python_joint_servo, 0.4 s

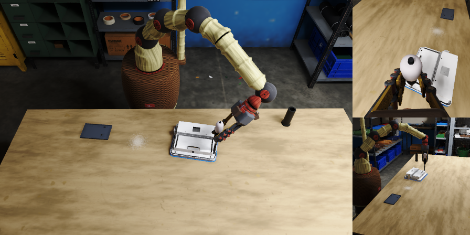R joints -44 44 13 62 -34 85 128, 619 354 927, 16 -62 -77, -96 -28 2, 29. Torso joints 124. Base. Camera 1373 171 1893, -66 0 -75, 0 100 0
arm.servo_j([-0.770, 0.767, 0.221, 1.077, -0.592, 1.476, 2.228])
arm.gripper.move(0.029)
torso.move(0.124)
base.move(0.000, 0.000, 0.000)

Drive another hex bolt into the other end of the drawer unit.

arm.servo_j([-0.771, 0.769, 0.220, 1.074, -0.592, 1.477, 2.229])
arm.gripper.move(0.000)
